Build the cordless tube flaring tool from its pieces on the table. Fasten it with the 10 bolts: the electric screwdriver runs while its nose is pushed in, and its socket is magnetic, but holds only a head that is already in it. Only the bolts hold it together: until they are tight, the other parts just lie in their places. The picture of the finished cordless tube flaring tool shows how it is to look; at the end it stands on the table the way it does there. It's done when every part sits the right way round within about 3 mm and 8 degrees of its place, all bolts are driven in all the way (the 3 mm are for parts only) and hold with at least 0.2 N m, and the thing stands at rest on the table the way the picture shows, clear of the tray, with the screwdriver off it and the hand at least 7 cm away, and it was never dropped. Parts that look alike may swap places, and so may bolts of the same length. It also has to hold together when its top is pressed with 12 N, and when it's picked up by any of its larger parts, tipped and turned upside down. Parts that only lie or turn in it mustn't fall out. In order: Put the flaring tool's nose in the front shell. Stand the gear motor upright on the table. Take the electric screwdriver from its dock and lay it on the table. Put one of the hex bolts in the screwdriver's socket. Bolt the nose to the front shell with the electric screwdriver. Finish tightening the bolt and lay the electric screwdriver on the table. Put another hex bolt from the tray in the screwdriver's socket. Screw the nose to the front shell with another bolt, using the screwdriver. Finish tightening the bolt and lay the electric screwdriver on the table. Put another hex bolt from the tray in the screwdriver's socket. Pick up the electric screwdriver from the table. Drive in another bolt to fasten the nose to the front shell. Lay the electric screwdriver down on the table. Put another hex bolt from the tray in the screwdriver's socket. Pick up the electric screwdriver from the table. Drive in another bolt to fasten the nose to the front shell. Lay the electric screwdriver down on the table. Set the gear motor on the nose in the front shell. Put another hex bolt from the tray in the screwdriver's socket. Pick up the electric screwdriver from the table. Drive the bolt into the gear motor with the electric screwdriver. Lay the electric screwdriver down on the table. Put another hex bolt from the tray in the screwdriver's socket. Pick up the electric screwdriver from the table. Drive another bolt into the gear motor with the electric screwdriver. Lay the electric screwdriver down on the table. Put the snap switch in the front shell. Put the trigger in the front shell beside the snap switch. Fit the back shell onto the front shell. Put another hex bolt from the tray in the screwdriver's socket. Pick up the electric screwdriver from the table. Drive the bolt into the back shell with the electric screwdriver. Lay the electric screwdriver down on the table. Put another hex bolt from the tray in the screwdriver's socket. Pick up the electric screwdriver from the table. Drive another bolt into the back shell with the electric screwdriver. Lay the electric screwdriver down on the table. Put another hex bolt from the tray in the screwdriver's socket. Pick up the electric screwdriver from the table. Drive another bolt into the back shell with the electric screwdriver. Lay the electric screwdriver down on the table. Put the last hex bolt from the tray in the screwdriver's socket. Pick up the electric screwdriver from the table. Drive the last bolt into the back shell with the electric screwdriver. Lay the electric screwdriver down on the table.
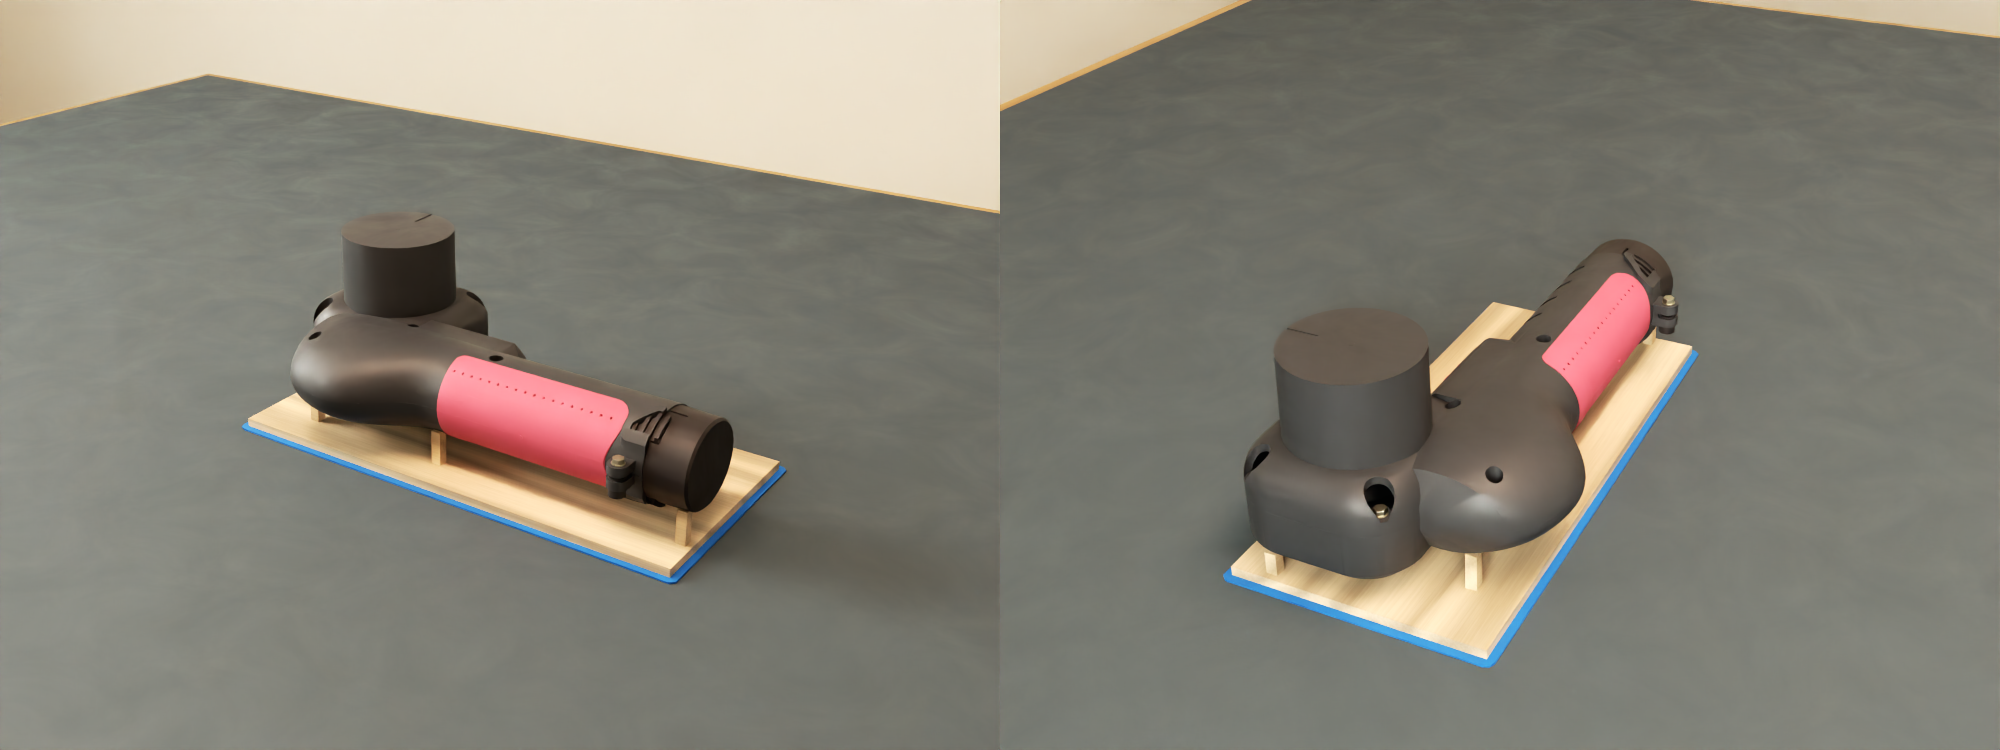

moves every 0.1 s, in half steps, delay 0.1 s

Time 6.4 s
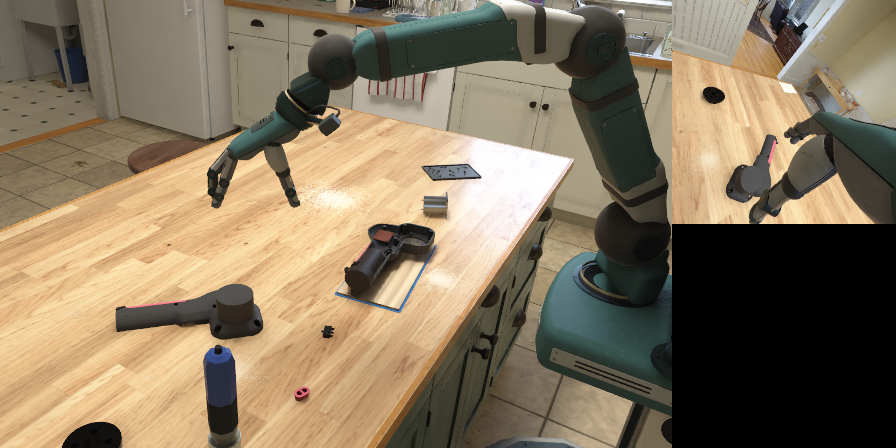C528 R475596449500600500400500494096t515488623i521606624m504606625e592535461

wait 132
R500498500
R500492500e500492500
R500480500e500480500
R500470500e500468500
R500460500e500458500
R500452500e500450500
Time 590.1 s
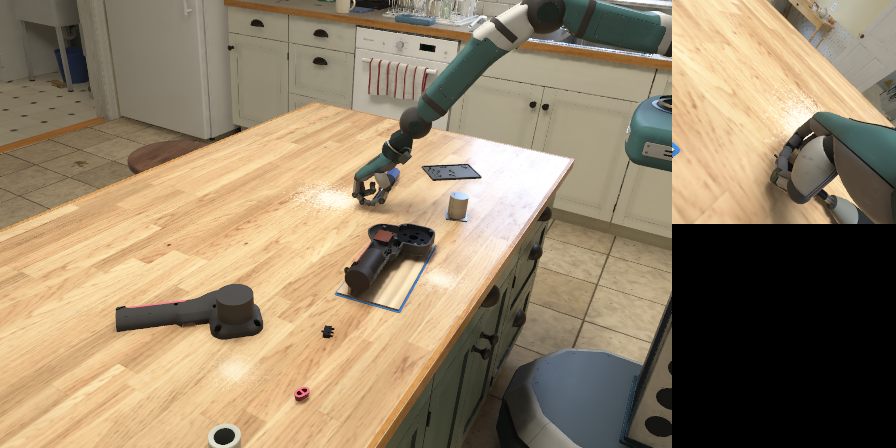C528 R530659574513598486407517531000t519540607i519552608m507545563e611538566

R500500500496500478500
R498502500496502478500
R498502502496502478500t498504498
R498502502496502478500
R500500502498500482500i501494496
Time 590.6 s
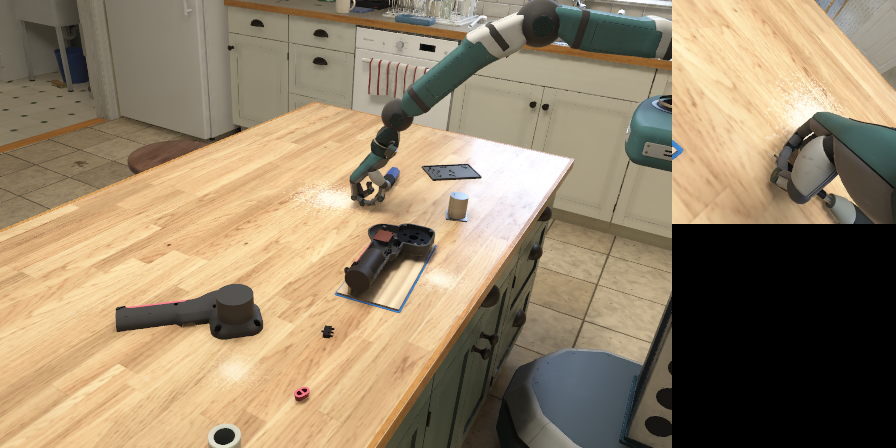C528 R531659574532593482412536532000t519540607i519552608m507545563e609546567

R500500500499500490500
Rt500504498
Rt501505497i501497499
hold
hold
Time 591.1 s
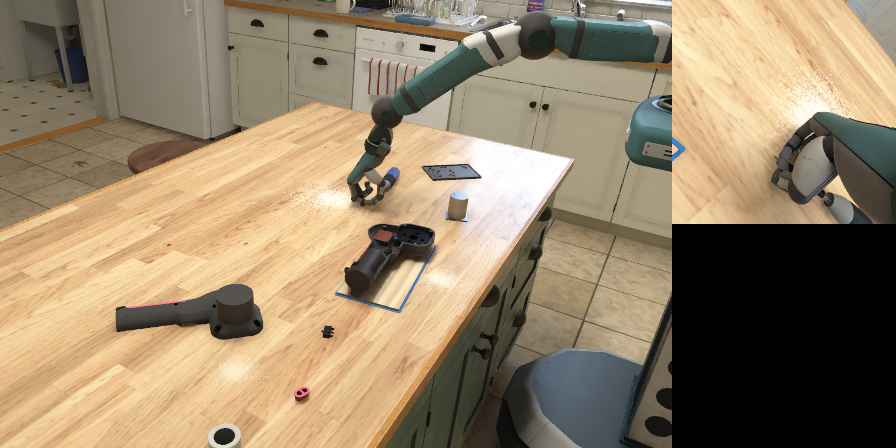C528 R531659575540590481416544531000t518540607i519550607m507545563e609551567

hold
R500500500500500502500
R500500502501500510500
R500500502502500520500t500505497i500496498
R502498500504500524500
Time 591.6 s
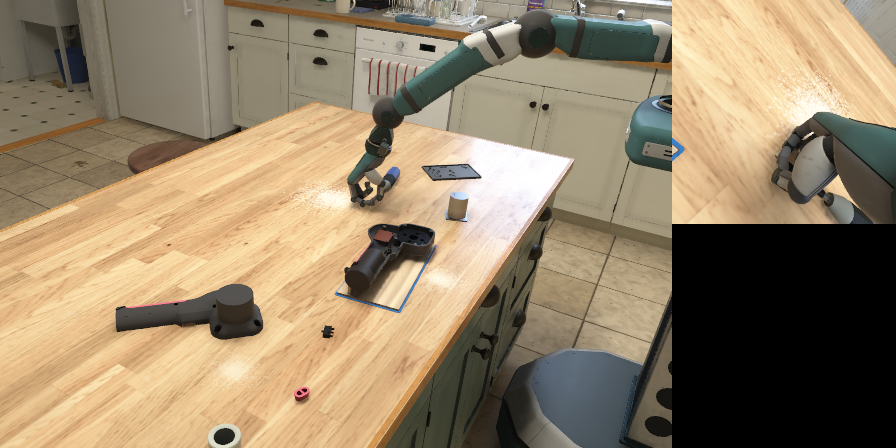C528 R531659575537591481415542531000t518540606i520550607m507545563e609549567

R504498500504498524500
R504500500506498525500
R506500503506498527500
R504502502506498527500
R502502502506498525500
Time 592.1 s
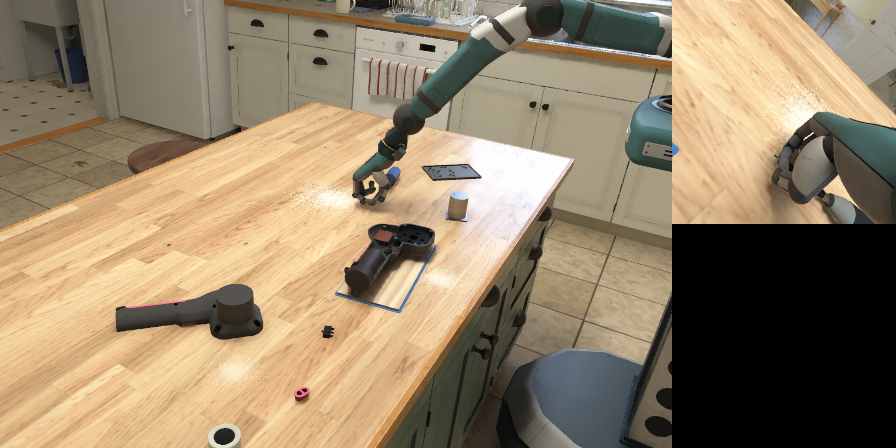C528 R531659575514598486407518532000t518540606i520550607m507545563e611537567

R502504502504498524500
R504502502504500524500
R504502500506498525500t500504499i500497499
R504500500506498525500t500504498m500500501
R504500500506498525500t501505498i501496498
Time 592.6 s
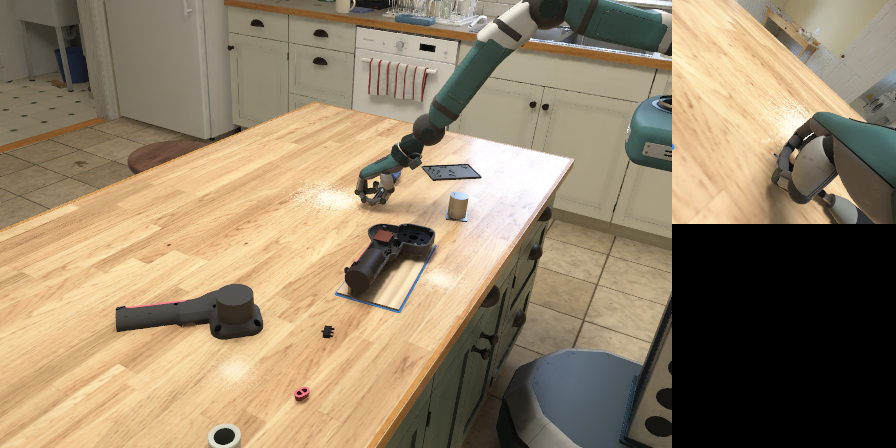C528 R530659575494599490405497530000t518540606i519550607m507545563e611535567

R504500500506498525500
R504504500506498525500m500500499
R502506500506498525500
R500504500508498525500t500505497
R502504502508498525500
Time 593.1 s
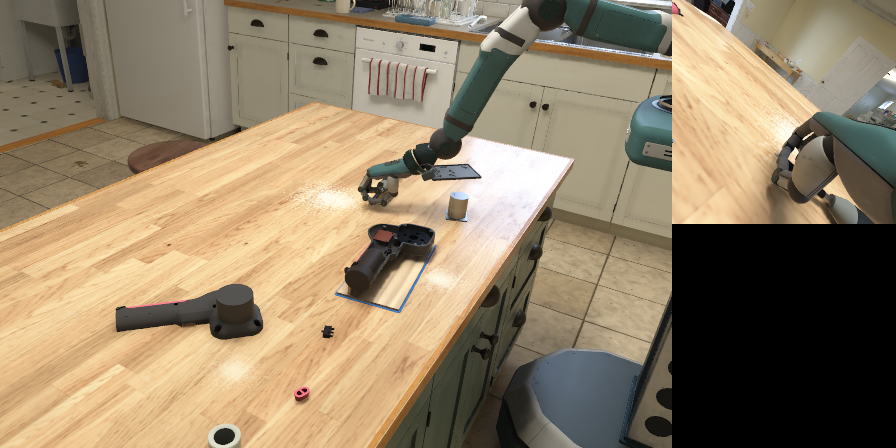C528 R530658575472596496407475528000t518541606i520550607m507545563e611537567

R502504500508498525500
R500506500506498525500m500501500
R498506500503500516500
hold
R500500500
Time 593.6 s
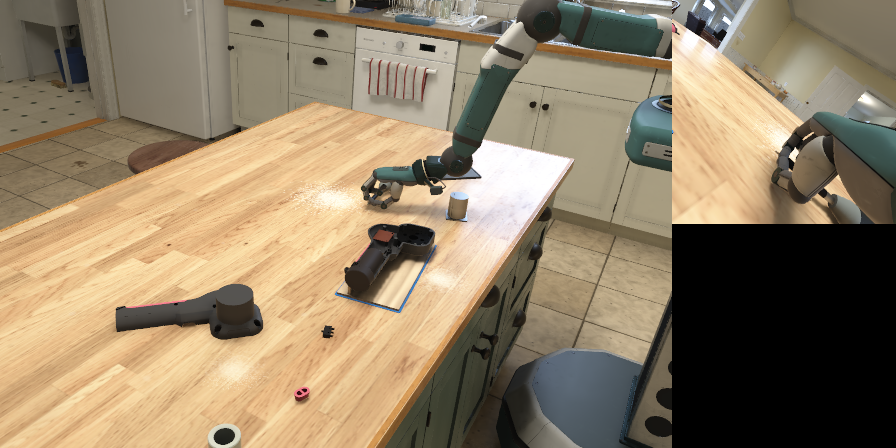C528 R529659576454589500414455525000t518541606i520550607m507545563e610543567

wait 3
Rt500505498i500497498
Rt500504498
R498500496
R497500492500498500500m500499501
hold
Rm500499502
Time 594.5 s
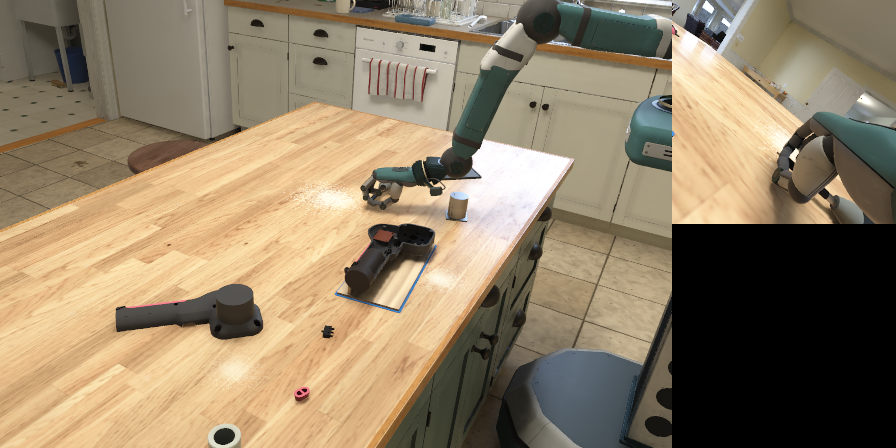C528 R529659575454589500414455524000t518541606i519551607m507545563e610543566

hold
hold
R500500498
hold
hold
Rm500500501
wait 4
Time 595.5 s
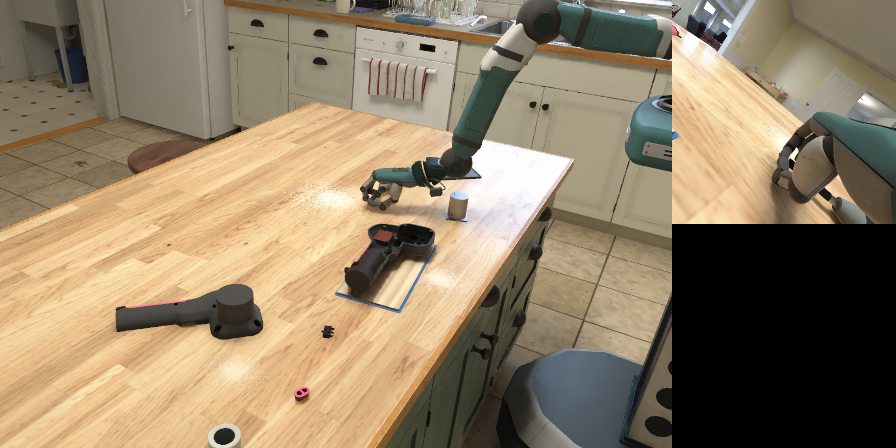C528 R529659574454589500414455524000t518541606i519551607m507544565e610543566

hold
hold
hold
hold
hold
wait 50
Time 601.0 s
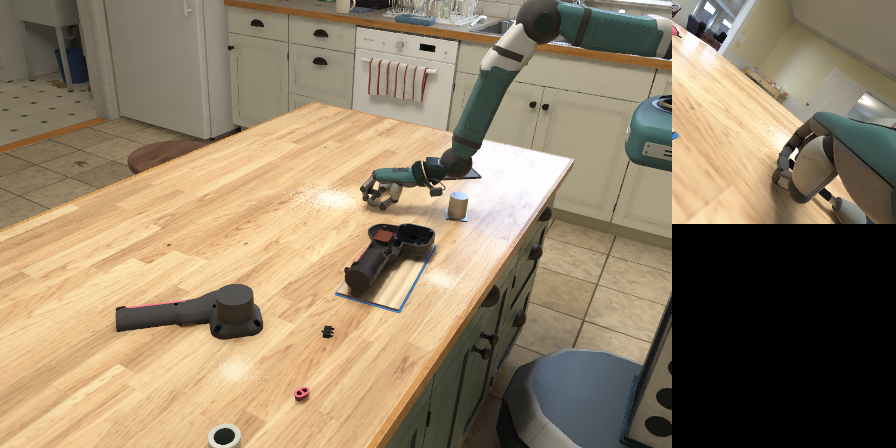C528 R529659574454589500414455524000t518541606i519551607m507544565e610543566

hold
hold
hold
hold
hold
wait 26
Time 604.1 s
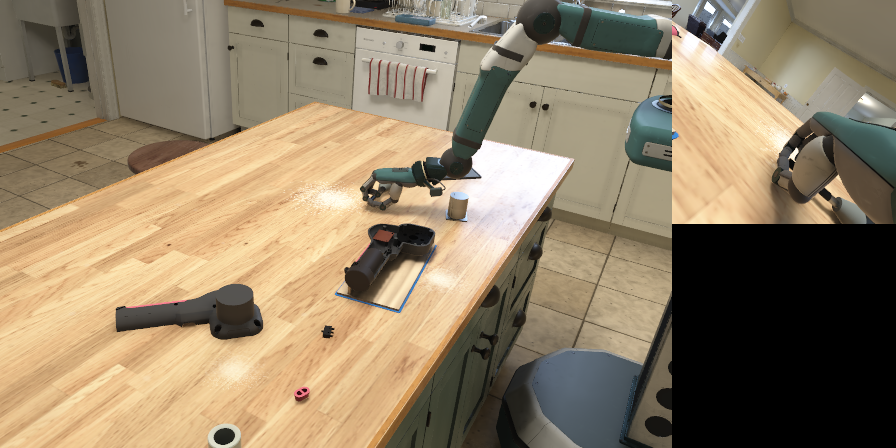C528 R529659574454589500414455524000t518541606i519551607m507544565e610543566

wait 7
Rt500503499i500498499
Rt500499499i500502500m500500502
Rt500495500i499507500m500498504
Rt500493500i499509500m499499507
Rt500494500i499508500
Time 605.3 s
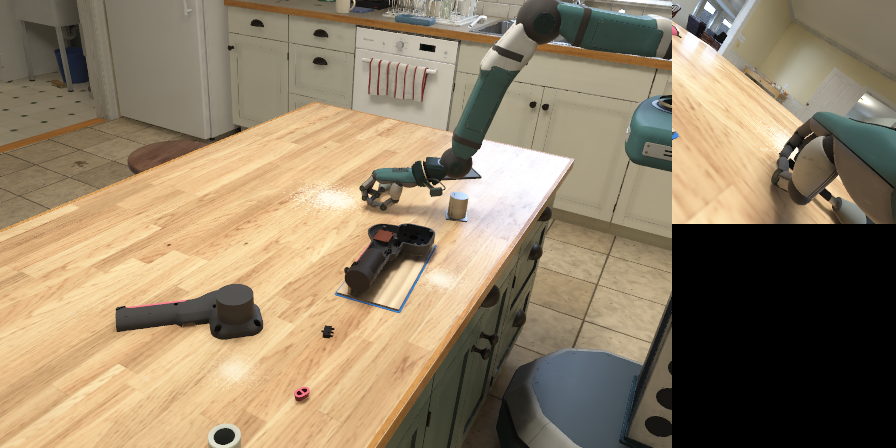C528 R529659574454589500414455524000t518537606i519556607m507543570e610543566

Rm500501504
hold
Rm500501502
Rm500500501
hold
R502496500
R504490500
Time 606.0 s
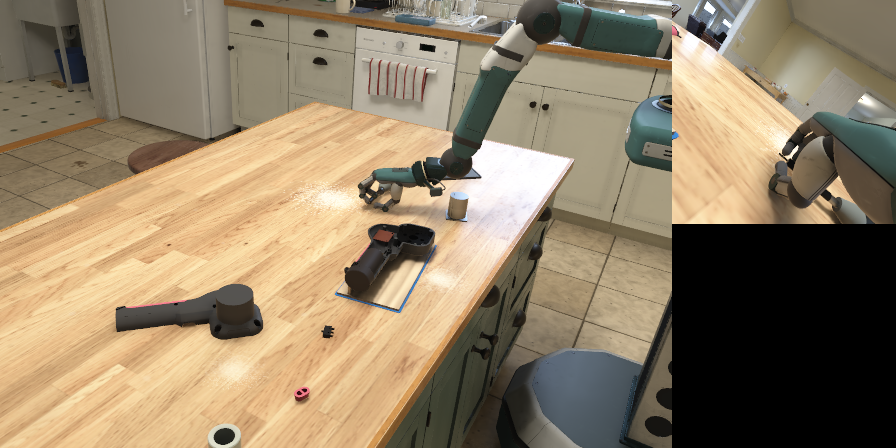C528 R529659574454589500414455524004t517533606i518561607m506543574e610543566

R506486501
hold
R500496500
hold
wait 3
R502490504
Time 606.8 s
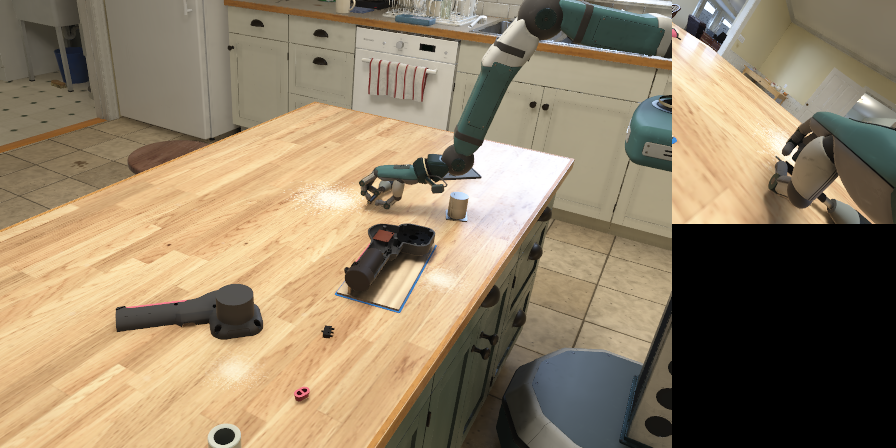C528 R530657574454589500414455524004t517533606i518561607m506543574e610541566

R505470512500502500500
R511454531501504494500
R521450556502508482500
R527458575501510472500
R531472585499512464500
